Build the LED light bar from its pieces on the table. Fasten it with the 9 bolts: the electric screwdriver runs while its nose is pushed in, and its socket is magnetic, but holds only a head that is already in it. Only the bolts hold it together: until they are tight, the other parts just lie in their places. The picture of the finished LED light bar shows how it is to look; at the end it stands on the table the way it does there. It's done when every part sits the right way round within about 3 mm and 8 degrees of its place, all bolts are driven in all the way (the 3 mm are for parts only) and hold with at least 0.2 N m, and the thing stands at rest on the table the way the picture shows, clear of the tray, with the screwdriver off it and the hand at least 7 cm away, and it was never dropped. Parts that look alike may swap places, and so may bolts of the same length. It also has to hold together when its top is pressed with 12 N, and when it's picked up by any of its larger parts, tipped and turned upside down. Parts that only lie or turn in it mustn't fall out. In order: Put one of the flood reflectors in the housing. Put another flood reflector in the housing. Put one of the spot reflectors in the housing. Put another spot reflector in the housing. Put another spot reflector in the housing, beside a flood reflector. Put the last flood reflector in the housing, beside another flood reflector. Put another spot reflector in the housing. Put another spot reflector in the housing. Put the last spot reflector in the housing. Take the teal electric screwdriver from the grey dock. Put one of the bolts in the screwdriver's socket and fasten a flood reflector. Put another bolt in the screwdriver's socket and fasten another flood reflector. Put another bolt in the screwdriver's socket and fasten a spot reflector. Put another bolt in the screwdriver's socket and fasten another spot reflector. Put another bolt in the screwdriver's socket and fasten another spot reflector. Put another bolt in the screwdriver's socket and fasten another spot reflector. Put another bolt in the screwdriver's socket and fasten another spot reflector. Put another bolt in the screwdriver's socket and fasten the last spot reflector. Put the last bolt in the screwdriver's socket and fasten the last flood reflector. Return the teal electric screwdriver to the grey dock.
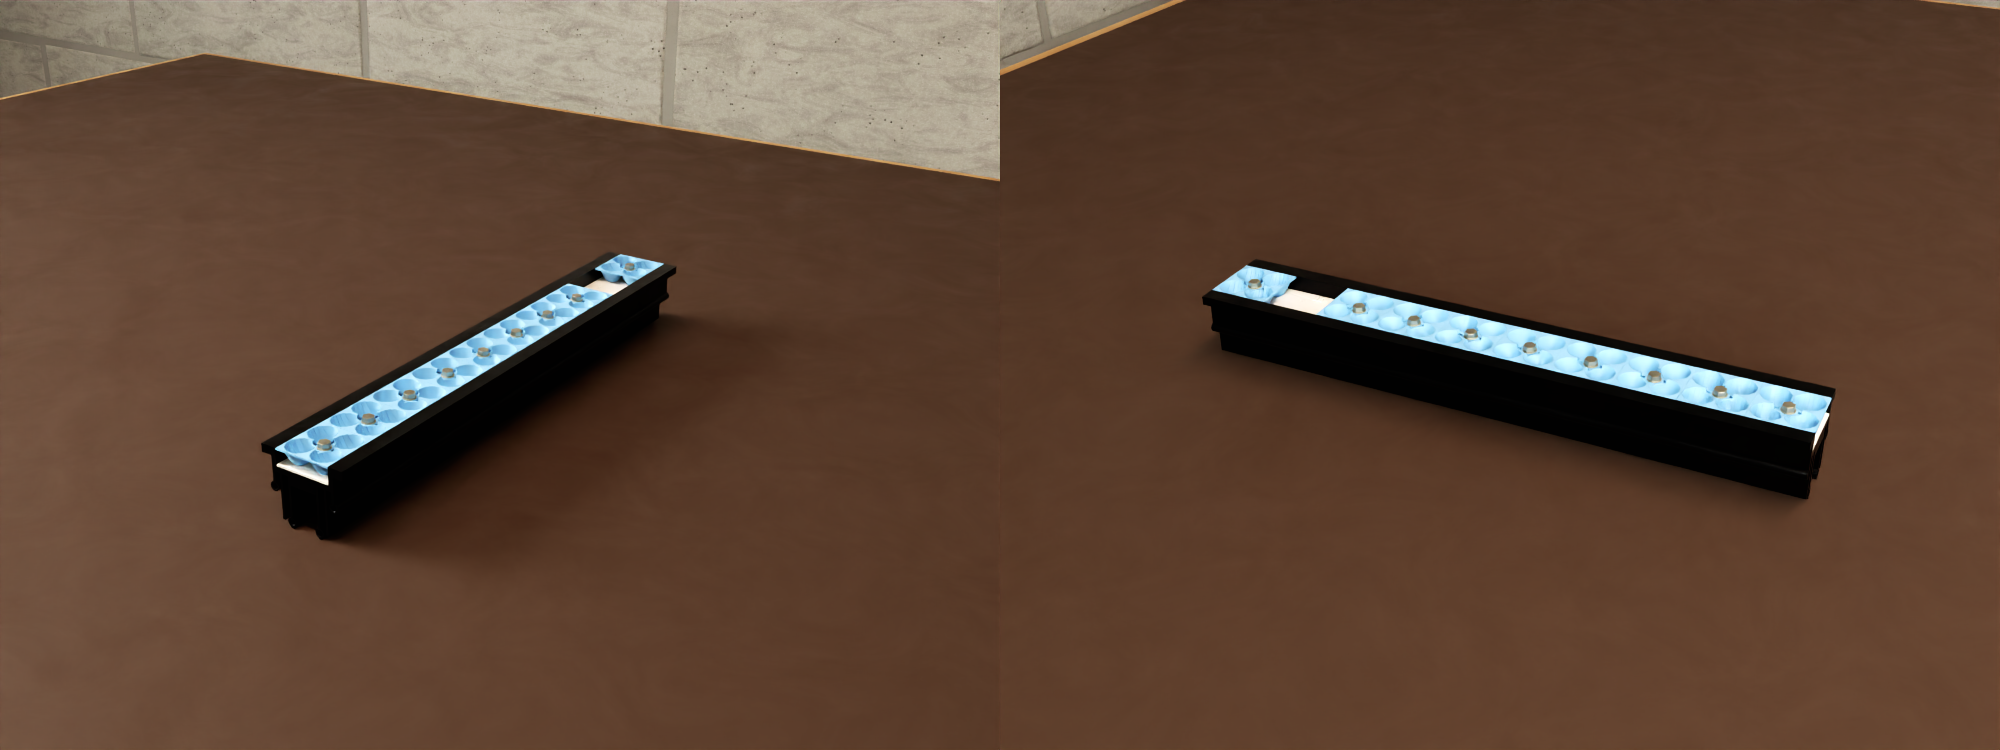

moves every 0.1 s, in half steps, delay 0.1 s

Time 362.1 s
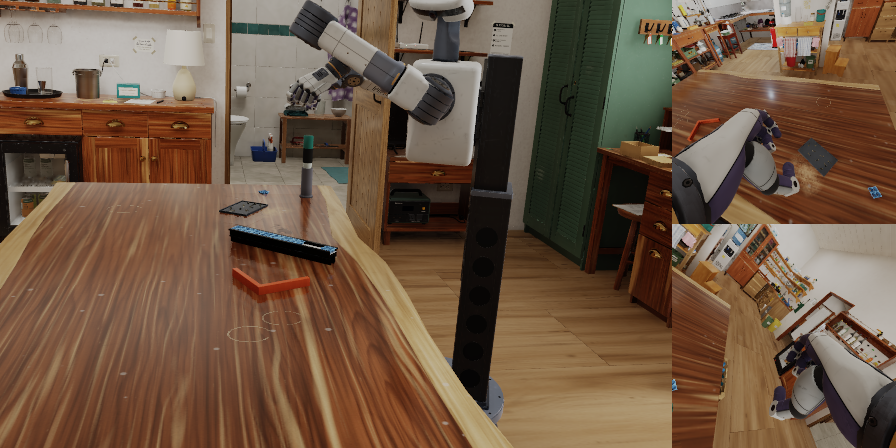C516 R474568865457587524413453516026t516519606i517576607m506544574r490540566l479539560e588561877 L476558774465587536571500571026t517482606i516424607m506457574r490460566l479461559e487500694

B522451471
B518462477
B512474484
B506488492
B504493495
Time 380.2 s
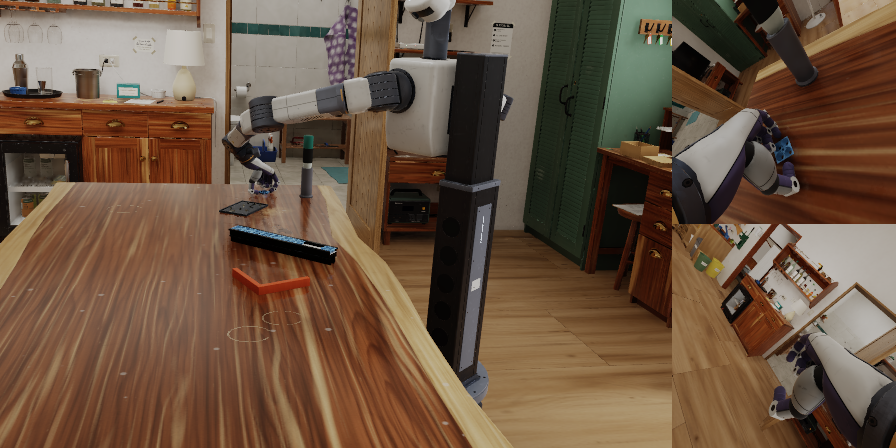C516 R545567931475587543432453556026t516519606i517576607m506544574r490540566l479539560e653562890 L445644835500600500421500439026t517482606i516425607m506457574r490460566l479461559e454564755

L500500500t499500500
hold
L499500498i500500501
hold
hold
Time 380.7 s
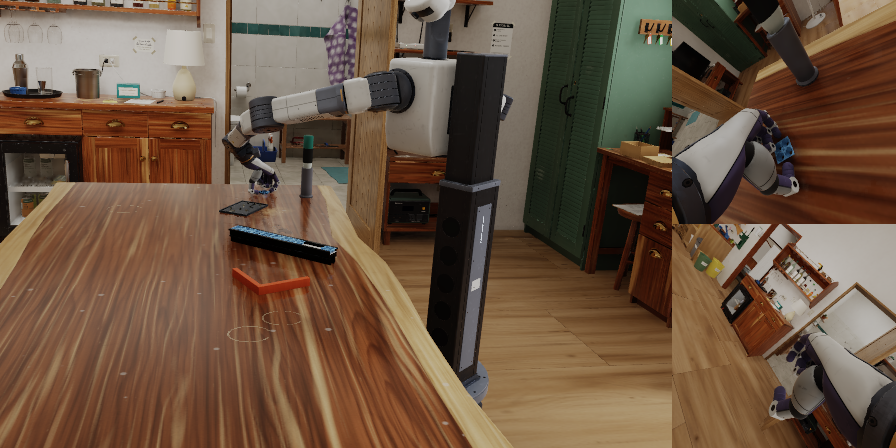C516 R545567931475587542432453556026t516519606i517576607m506544574r490540566l479539560e653562890 L445644835500600500421500439026t516482606i516425607m506457574r490460566l479461559e454564755

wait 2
Lt501496500i501504500
Lt500498500i500502500
L500498500t500495499i500505498m500500497r500500497l500500498
Lt500495499i500505498
Lt501495498i501505498m500500497l500500497
